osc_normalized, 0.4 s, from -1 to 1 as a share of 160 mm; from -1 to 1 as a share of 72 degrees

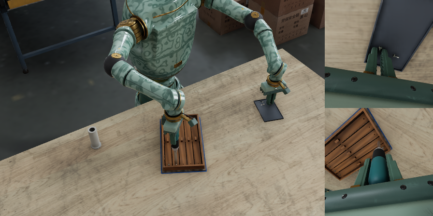R 578 -445 192, 0 1 -100, 45 -89 0, 31. L 636 155 15, -1 -2 -100, -47 -88 2, 9. Base. Camera 1344 -1165 1374, -54 47 -69, 69 72 -5

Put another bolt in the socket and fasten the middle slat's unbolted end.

[0.000, 0.000, 0.000, 0.000, 0.000, 0.000, 1.00, -0.001, 0.001, -0.003, 0.000, 0.000, 0.000, 0.89, 0.000, 0.000, 0.000]
